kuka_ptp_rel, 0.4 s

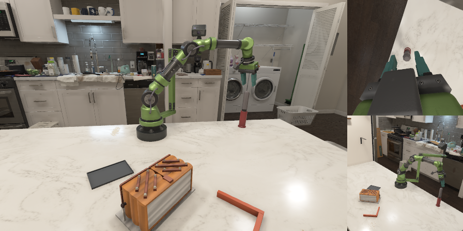R joints -42 35 11 56 -22 84 -51, 360 452 275, 9 34 -94, 97 -24 0, 50. Camera 634 -599 417, -59 74 -33, 78 62 0

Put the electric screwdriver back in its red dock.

END
